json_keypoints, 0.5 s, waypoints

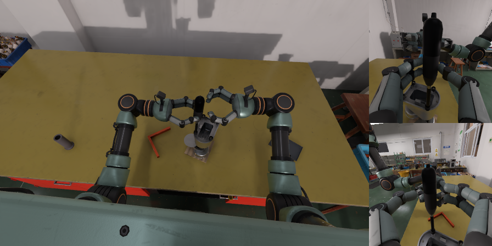R 467 -35 374, -10 100 1, 100 10 0, 47, tips 0 -33 130, 12 32 131, -12 32 131. L 463 0 334, -3 -100 -1, -100 3 0, 26, tips 0 22 145, 12 -21 146, -12 -22 146. Base. Camera 123 6 799, 54 5 -84, 10 -100 0
{"right": {"points": [479.1, -154.7, 373.6, 433.8, -38.6, 374.2, 500.5, -32.0, 374.2], "thumb": [0.0, -32.5, 129.6], "index": [11.5, 31.5, 130.9], "middle": [-11.5, 31.6, 130.9]}, "left": {"points": [467.0, 119.7, 334.5, 439.7, 0.6, 333.8, 486.0, -1.0, 333.8], "thumb": [0.0, 21.8, 144.8], "index": [11.5, -21.4, 145.9], "middle": [-11.5, -21.8, 146.2]}, "base": [0.0, 0.0, 0.000]}

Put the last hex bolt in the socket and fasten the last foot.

{"right": {"points": [478.9, -154.6, 373.6, 433.5, -38.6, 374.3, 500.5, -31.9, 374.2], "thumb": [0.0, -32.6, 129.5], "index": [11.5, 31.6, 130.8], "middle": [-11.5, 31.7, 130.8]}, "left": {"points": [466.3, 120.5, 331.4, 446.4, 1.1, 330.6, 478.0, 0.0, 330.7], "thumb": [0.0, -0.8, 135.0], "index": [11.5, -1.7, 138.0], "middle": [-11.5, -5.0, 141.0]}, "base": [0.0, -0.1, 0.000]}
